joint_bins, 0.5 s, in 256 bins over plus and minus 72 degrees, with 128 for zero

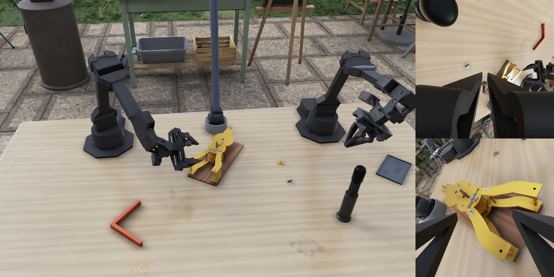R joints 33 15 111 65 66 -86, 303 -110 114, -37 75 -55, 89 11 -45, 66. L joints 2 22 59 37 104 11, 496 338 269, -13 -58 -80, 7 -81 58, 6. Camera 1282 -183 918, -79 9 -60, 11 99 0

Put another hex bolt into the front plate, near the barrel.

128 128 128 128 128 128 253 143 137 116 143 134 94 0
